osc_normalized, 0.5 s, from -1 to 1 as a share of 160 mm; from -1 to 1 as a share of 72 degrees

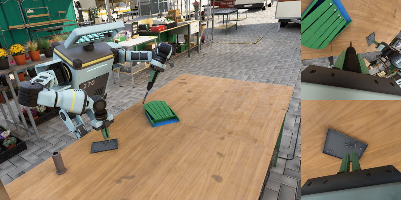R 439 -250 818, 2 3 -100, 15 99 3, 8. L 502 133 1027, -22 -47 -86, 5 -88 47, 33. Base. Camera 1285 -902 1484, -56 72 -41, 81 58 -9

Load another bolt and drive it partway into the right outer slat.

[-0.007, -0.043, -0.097, -0.014, 0.010, 0.028, 0.84, -0.003, 0.001, -0.003, -0.005, 0.003, 0.001, 1.00, 0.000, 0.000, 0.000]
